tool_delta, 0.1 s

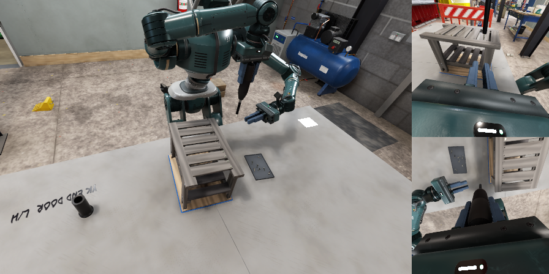R 177 317 651, 0 100 0, -91 0 -42, 37. L 243 519 674, -89 23 -40, -38 14 91, 12. Base. Camera 735, 7 69 72, 99 -10 0

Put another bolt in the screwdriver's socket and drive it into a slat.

R527529507500500500464 L469481493492475534500 B500500500
